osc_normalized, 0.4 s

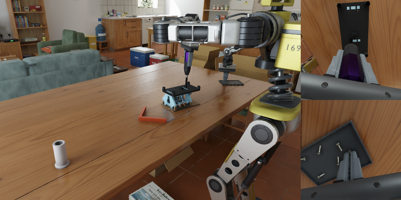R 432 -488 15, 0 0 -100, 87 50 0, 2. L 403 33 235, 1 1 -100, 86 -51 0, 32. Base. Camera -271 1029 520, 63 -67 -38, -73 -69 1

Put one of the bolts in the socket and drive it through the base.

[-0.004, 0.037, 0.079, 0.034, 0.005, 0.001, 1.00, 0.000, 0.001, -0.035, 0.000, 0.000, 0.000, 0.60, 0.000, 0.000, 0.000]
